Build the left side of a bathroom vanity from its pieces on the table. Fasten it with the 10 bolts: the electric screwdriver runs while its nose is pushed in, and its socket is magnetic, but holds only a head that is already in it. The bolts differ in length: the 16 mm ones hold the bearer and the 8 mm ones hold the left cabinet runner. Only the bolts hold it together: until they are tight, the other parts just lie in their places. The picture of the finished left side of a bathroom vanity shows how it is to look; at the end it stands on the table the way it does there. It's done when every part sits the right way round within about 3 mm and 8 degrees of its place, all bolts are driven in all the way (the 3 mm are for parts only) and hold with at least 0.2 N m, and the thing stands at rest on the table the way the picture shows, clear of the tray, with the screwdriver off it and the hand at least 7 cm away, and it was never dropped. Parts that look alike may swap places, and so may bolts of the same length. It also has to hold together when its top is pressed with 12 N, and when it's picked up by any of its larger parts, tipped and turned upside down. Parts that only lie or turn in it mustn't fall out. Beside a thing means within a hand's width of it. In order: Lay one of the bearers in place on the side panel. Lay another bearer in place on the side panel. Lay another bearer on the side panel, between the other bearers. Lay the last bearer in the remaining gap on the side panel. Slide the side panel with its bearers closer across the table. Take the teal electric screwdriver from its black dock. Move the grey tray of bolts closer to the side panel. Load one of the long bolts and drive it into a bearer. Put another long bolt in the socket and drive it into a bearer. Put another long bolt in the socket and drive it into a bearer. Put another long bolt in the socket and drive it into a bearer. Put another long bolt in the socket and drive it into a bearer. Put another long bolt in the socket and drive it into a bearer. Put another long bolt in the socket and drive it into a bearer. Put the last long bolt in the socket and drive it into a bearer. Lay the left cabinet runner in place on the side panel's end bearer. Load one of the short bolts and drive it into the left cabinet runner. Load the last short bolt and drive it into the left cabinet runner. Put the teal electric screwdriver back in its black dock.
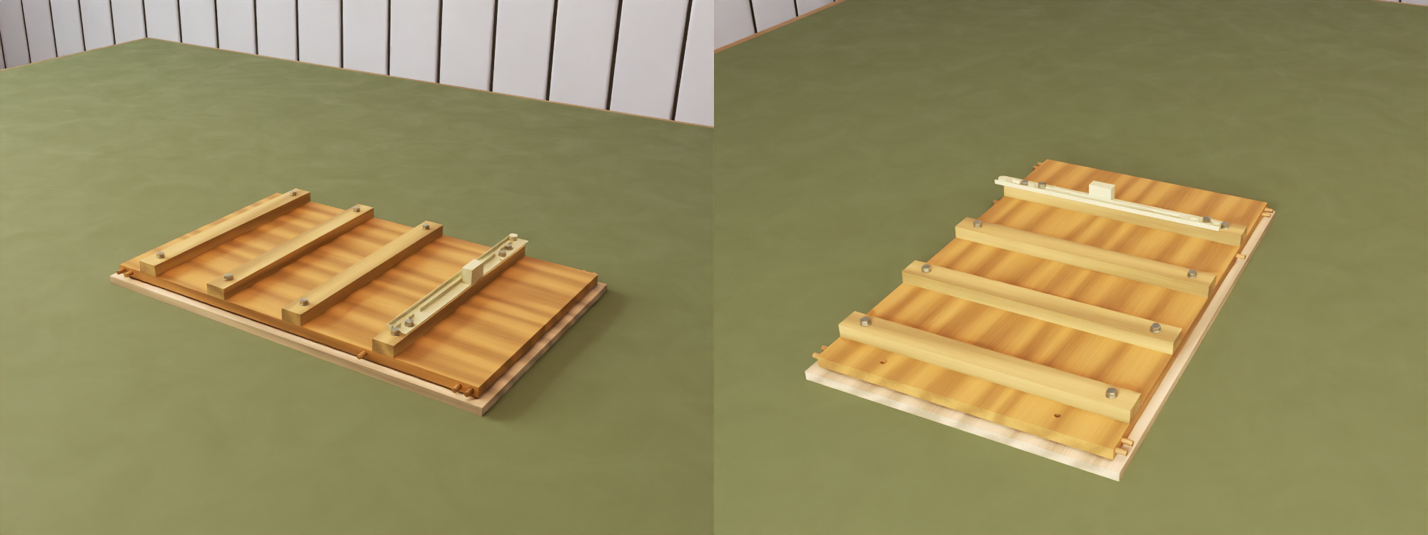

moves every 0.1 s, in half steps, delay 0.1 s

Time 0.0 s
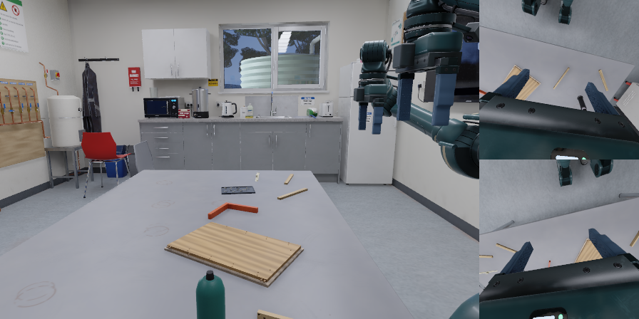C510 R594522477499600500494500400110e631501532 L576508382500600499494499400110e605487322

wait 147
R500494500 L500494500
R500484500e500484500 L500484500e500484500
R500470500e501468502 L500470500e499468498
R500458500e501456502 L500458500e499456498
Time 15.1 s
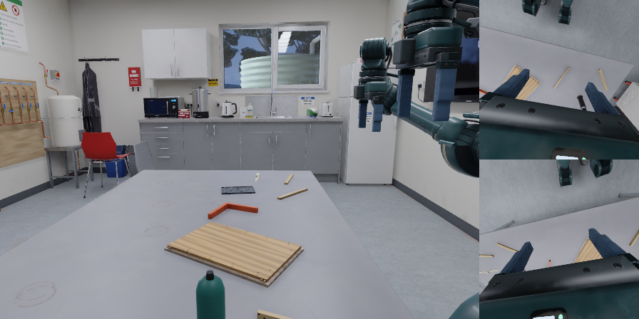C510 R594518477499600500494500400110e631497532 L576504382500600499494499400110e605483322

R500450500e500448500 L500450500e499448498
R500442500e500440500 L500442500e500440500
R500436500e499434503 L500436500e499434498
R500434500e497432503 L500434500e496430495
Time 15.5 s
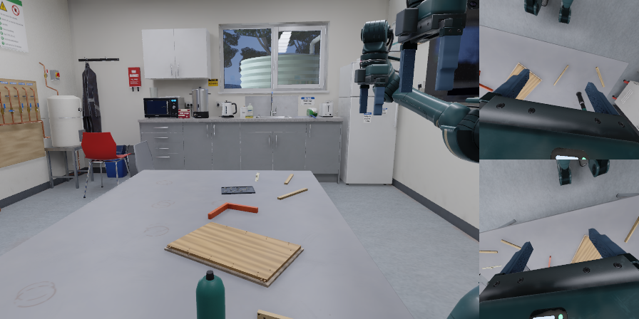C510 R594505477499600500494500400110e632485532 L576492382500600500494500400110e606472323

R500434500e496430506 L500434500e492428492
R500438500e493432510 L500438500e489428490
R500446500e492436512 L500444500e485432487
R500456500e491444515 L500454500e482440484
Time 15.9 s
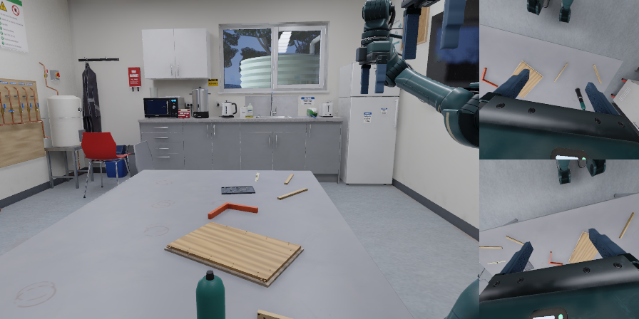C510 R594492477499600500494500400110e633472531 L576478382500600500494500400110e608459324

R500466500e489454516 L500466500e479452483
R500478500e489468516 L498480501e479466483
Re490482513 L498492501e483478486
hold
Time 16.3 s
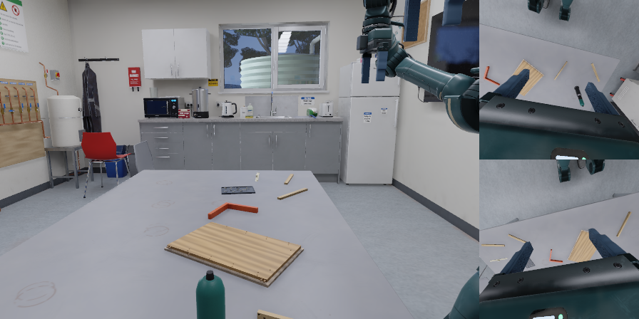C510 R594486477499600500494500400110e632466532 L576473382500600500494500400110e606452322

hold
hold
hold
hold
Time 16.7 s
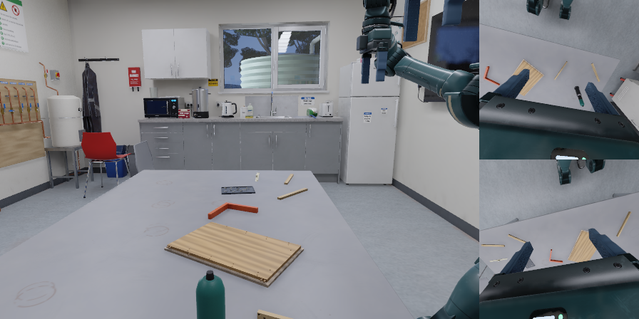C510 R594487477499600500494500400110e631466532 L576473382500600500494500400110e605452322

hold
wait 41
B502502500
B509508500
B518516501
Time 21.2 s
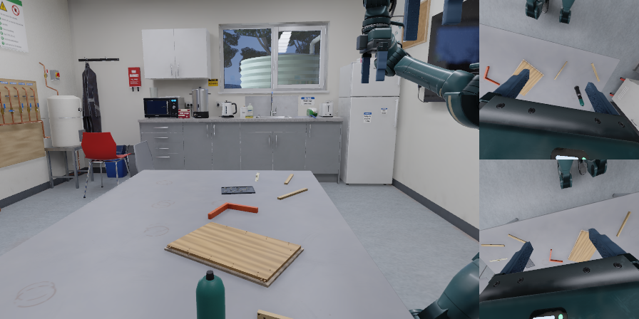C510 R593487476499600500494500400110e630466531 L575473381500600499494499400110e604452321

B527523501
B533528501
B535530501
B534530501
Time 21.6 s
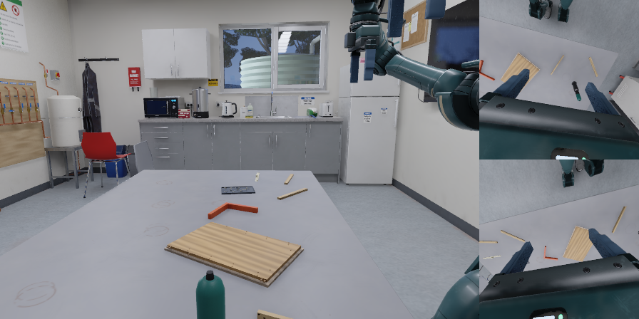C510 R578487465499600500495500400110e616466520 L561473370500600499494499400110e590452310

B532527500
B526522500
B517515501
B507507501
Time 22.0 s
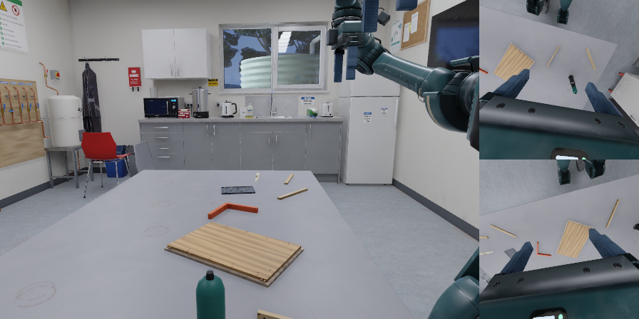C510 R565487455500600501495501400110e603466511 L548474360500600500495500400110e578452301

hold
hold
hold
hold
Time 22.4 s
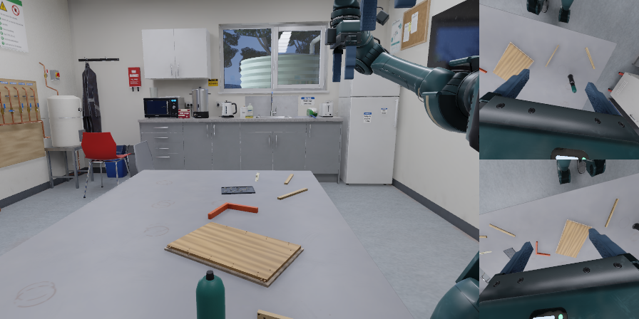C510 R566487456499600500495500400110e603466511 L549473360500600500495499400110e578452300

hold
hold
hold
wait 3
L500500500500500500460
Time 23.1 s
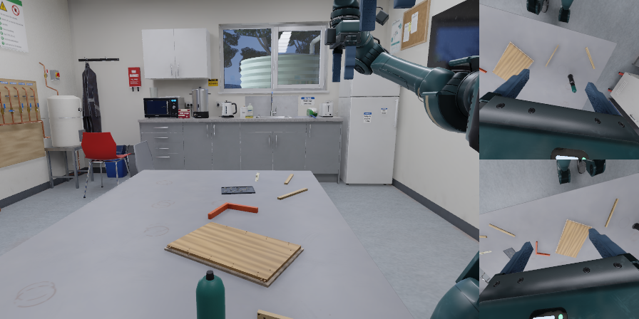C510 R566487455499600500495500400110e603466511 L549473360500600500495500400110e578452300

L500510500
L499524503500502500500e508496492
L497548503500504500500e516492486
L495572504500506500500e511504480
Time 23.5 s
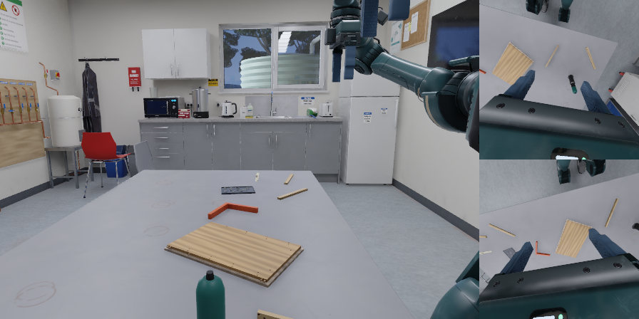C510 R566487455499600500495500400110e603466511 L549479360500600499493499400081e580452299

L497588503500508500500
L497594503500510500500
L498594505500510500500e487534481
L498596505500508500500
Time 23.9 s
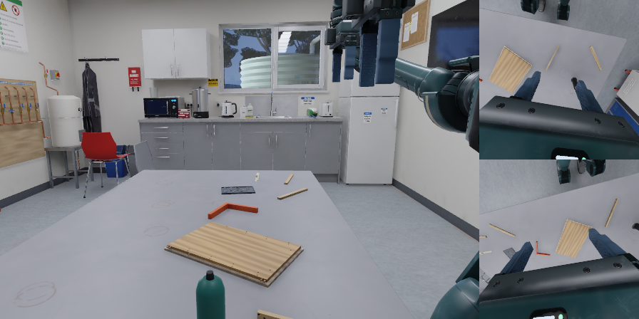C510 R566487455499600500495500400110e603466511 L548499361500600499486499401070e578458295

L500594504502508499500
L501596502502508499500e487536486
L501596502500510500500e483542490
L498596505500510500500
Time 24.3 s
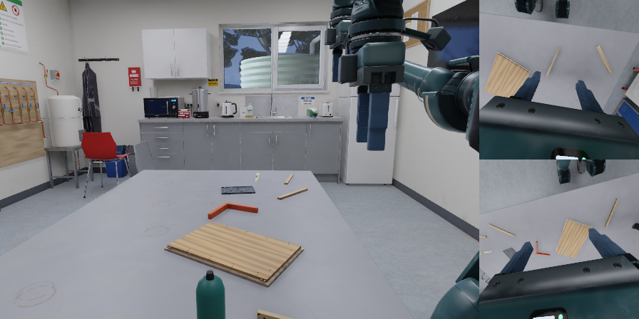C510 R566487455499600500495500400110e603466511 L548520362500600499480499402070e574467292

L495596509500508500500
L492596508500508500500
L492596508501508502500
L494596507501510502500
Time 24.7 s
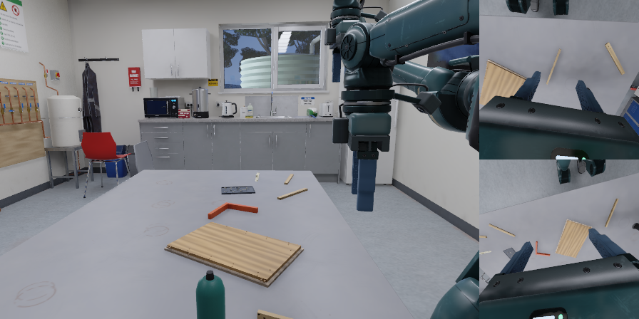C510 R566487455499600500495500400110e603466511 L547541364500600499474499404070e569477293

L497594503500510500500e484538509
L498594501500508500500
L497590499500508500500
L496586502500508500500
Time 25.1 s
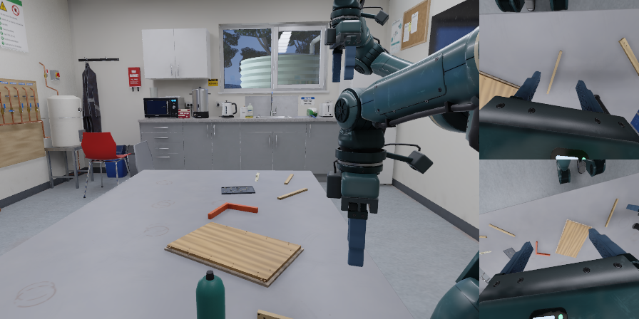C510 R566487455499600500495500400110e603466511 L546562364501600499467499406070e566486295

L495572504501506502500
L498550505501504502500
L501528502500504500500
L501512502
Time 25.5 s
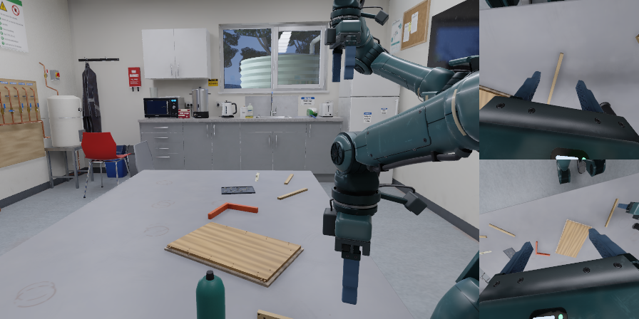C510 R566487455499600500495500400110e603466511 L546574365500600499463499407070e564492297

L500502500
hold
hold
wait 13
L498502501500500500460
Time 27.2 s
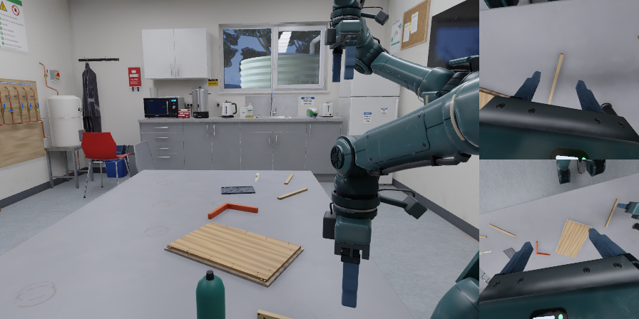C510 R566487455499600500495500400110e603466511 L546574365500600499463499407070e564493297

L493510503500500500460
L482522508500500500460e491506515
L467538514500500500465
L456552519500502500500
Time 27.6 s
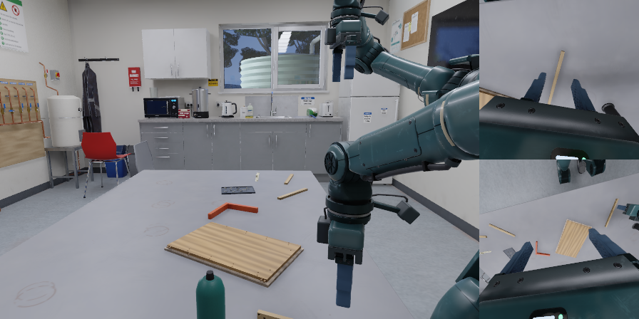C510 R566486455499600500495500400110e603465511 L542579367500600499463500407041e562494301

L452562519
L453562516501502502500
L466556513
L478546510
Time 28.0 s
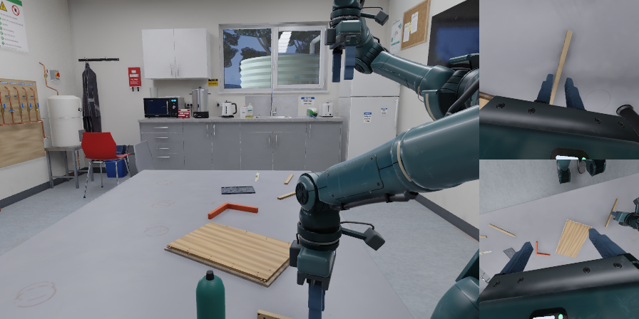C510 R566487455499600500495500400110e603465511 L532592370500600499462500408024e559503309

L488534503
L496524500
L500516500
L503510501
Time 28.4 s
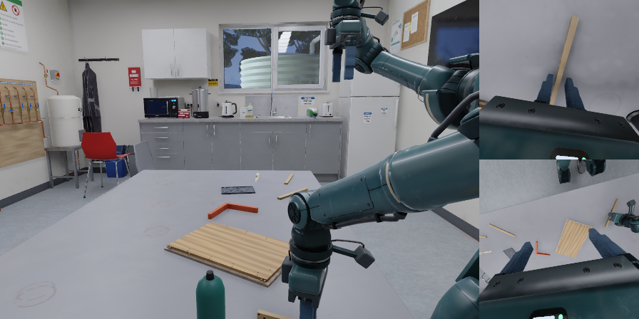C510 R566487455499600500495500400110e603465511 L531598371500600499462499408024e559507311

hold
hold
L500498500500500500476
hold
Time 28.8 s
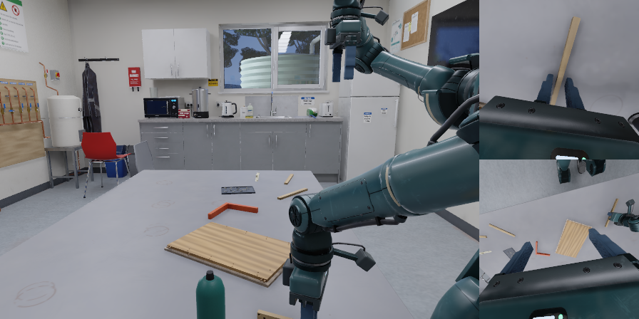C510 R566487455499600500495500400110e603465511 L531598371500600499462499408021e559507311

L498500501
hold
hold
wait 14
R499502498500500500460 L500500500
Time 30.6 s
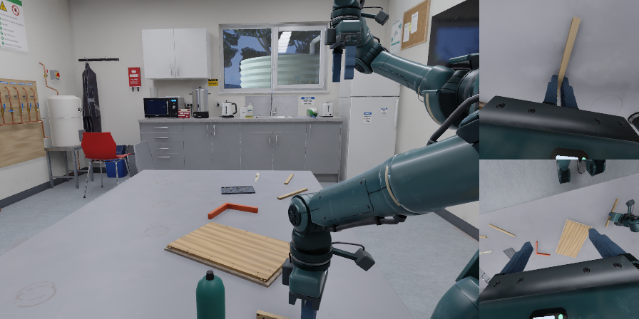C510 R566487455499600500495500400110e603465511 L531598371500600499462499408008e559507311

R496512491500500500460e501496497 L500492500
R494526481500500500460e500490496 L500480500
R490546467500500500460 L500460500
R487564455500500500460 L502442499
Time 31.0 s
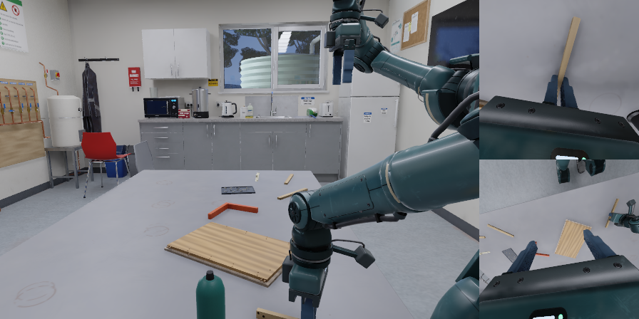C510 R565490452499600500495500400082e602464510 L531595371500600499462499408008e559504310

R485576450500500500460e469508485 L502436504502496499500
R486580447500500500467 L504436509505490498500
R486580447 L508442518512476497500
R484582448 L511450526516464497500
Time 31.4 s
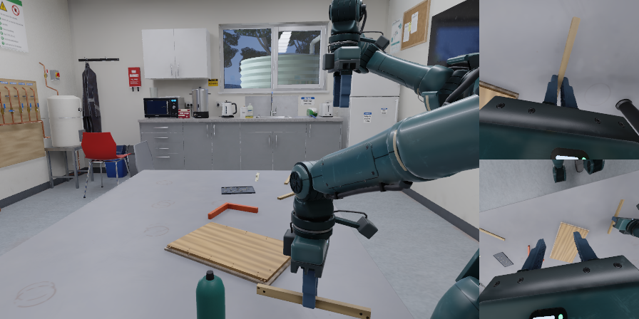C510 R562507441500600501495501400046e594467506 L532581372500600503467502406008e560498306

R486582454e464518477 L512454532519454494500
R492582462 L510456533523450492500
R495572474 L510456533524448490500
R498560486 L508456534523448488500
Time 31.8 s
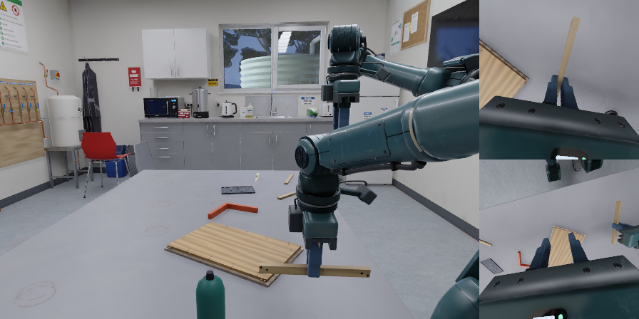C510 R559525432500600501495501400036e586472501 L534571379501598518502518402008e562496302

R499542494 L506458534522450486500e507492486
R502526499e495518502 L508460534523450483500
R500514500 L510468533523452479500
L513480534523452477500
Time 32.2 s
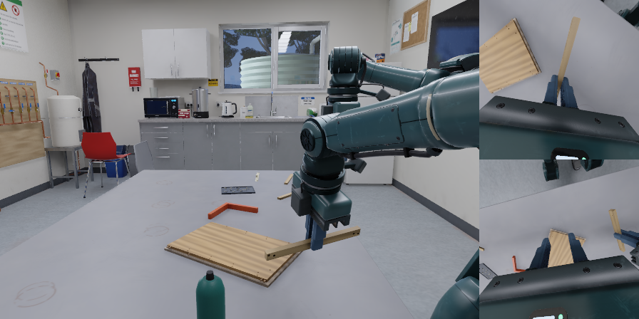C510 R559534431500600501495501400036e585476501 L536562387502594535541531414008e563496299

L513490534522452475500
L512496532524454474500
L510498533523454472500e505514491
L511498535522456471500
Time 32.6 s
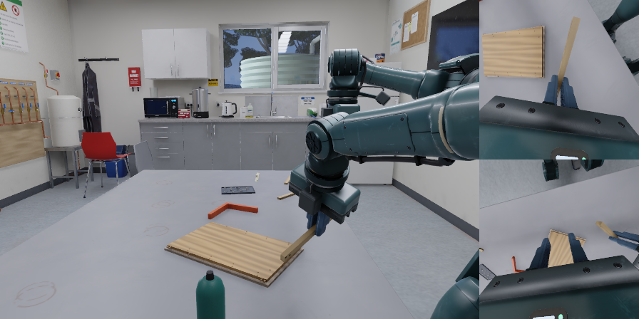C510 R559534431499600501495501400036e585476501 L538560394504586552574532441008e564499297

L513496536521458469500
L513496534522458466500
L509498531523460464500
L509496531522462462500
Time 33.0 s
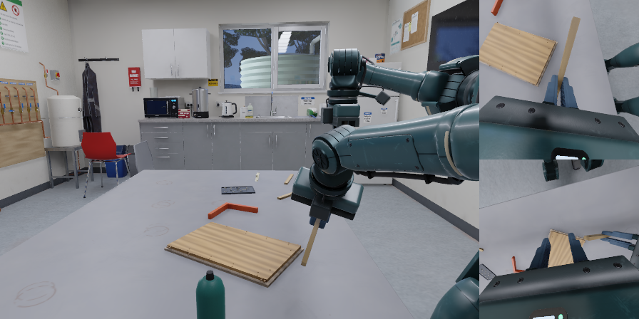C510 R559534431499600501495500400036e585476501 L540559402504575566595518473008e565504296

L509496531520464461500
L510494533522464460500
L511496535523466457500
L512496532522470455500
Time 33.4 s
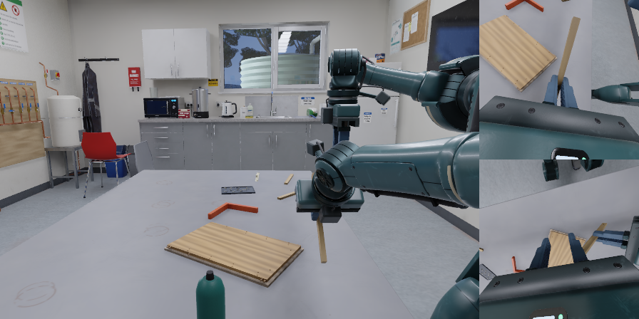C510 R559534431499600501495500400036e585476501 L542558409505562579600490501008e566510296

L509498531522472455500
L509498531521472454500
L511498530520474452500
L511498530520478452500
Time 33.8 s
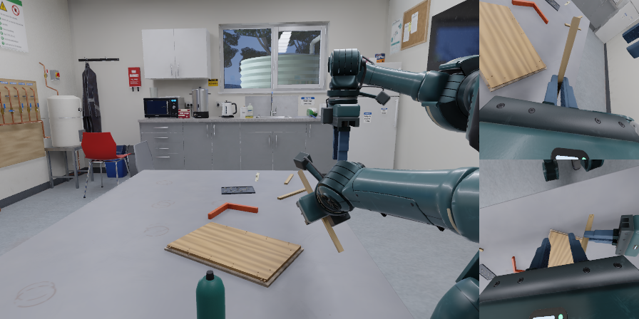C510 R559534431499600501495501400036e585476501 L544557416506546589588455518008e567518298

L509502531520480452500
L507506532520482452500
L509512531521484449500
L513514529521486449500
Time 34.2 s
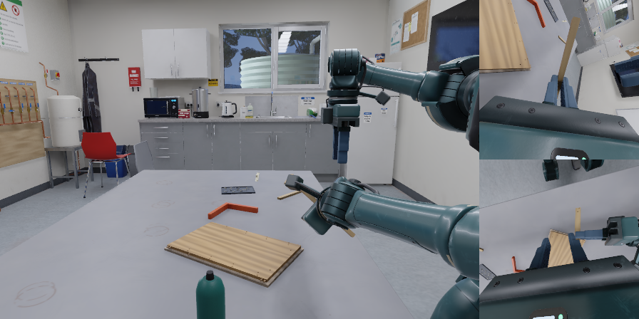C510 R559534431499600501495501400036e585476501 L546558422507530595562424519008e571530301

L513514529521488447500
L513512529521490447500
L511512526519492450500
L510510524518494453500
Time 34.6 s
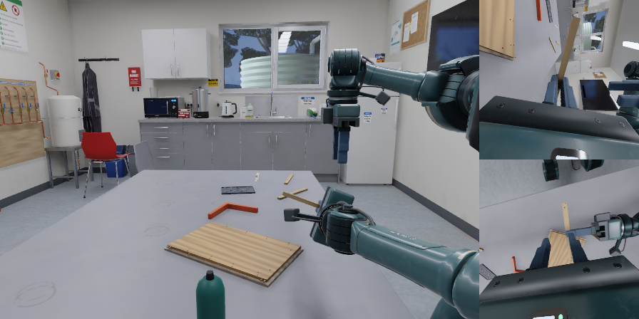C510 R559534431499600501495501400036e585476501 L549561429507512599525404509008e578544307

L506508519515498460500
L504506514510500474500
L503502507
L502500504501500497500
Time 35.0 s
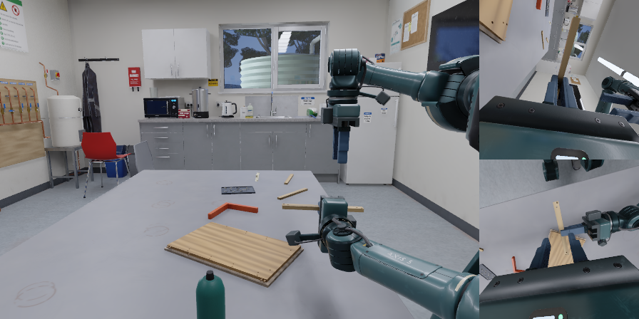C510 R559534431499600501495501400036e585476501 L550563433507500600500400500008e581550311

hold
hold
hold
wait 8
L500500500500500489500
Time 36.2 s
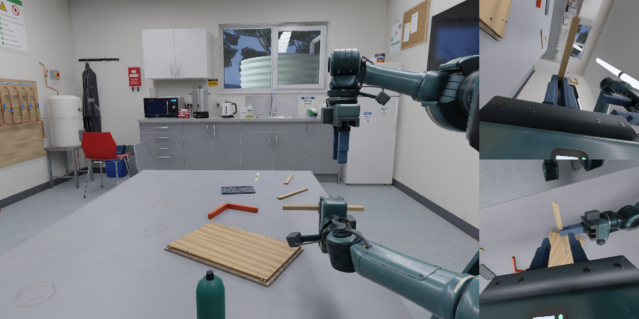C510 R559534431499600501495501400036e585476501 L550563433507500600500400500008e581550311

L500500500499500474500
L500500500498500451500
L500500500494500426500
L498498501494500411500
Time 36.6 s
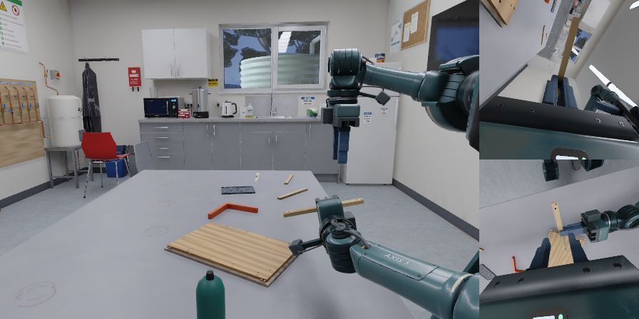C510 R559534431499600501495501400036e585476501 L551563433506500600464407502008e579548311

L500498500494500407500
L500500500494500407500e480470500
L498500501495500404500
L496500502495500404500
